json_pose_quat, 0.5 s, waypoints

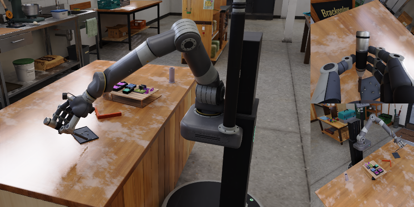R 633 394 124, 65 30 -70, 63 -72 28, 27, tips 0 -28 176, 30 23 177, 0 22 177, -30 22 177. Base. Camera -206 1396 751, 34 -86 -39, -93 -36 -2
{"arm": {"position": [0.633, 0.394, 0.124], "rotation": [0.005, -0.844, -0.372, -0.386], "gripper": 0.027, "thumb": [0.000, -0.028, 0.176], "index": [0.030, 0.023, 0.177], "middle": [0.000, 0.022, 0.177], "ring": [-0.030, 0.022, 0.177]}, "base": [0.000, 0.000, 0.000]}

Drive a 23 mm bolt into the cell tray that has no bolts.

{"arm": {"position": [0.655, 0.401, 0.108], "rotation": [-0.115, -0.883, -0.296, -0.346], "gripper": 0.012, "thumb": [0.000, -0.003, 0.166], "index": [0.030, 0.009, 0.173], "middle": [0.000, 0.008, 0.172], "ring": [-0.030, 0.007, 0.173]}}
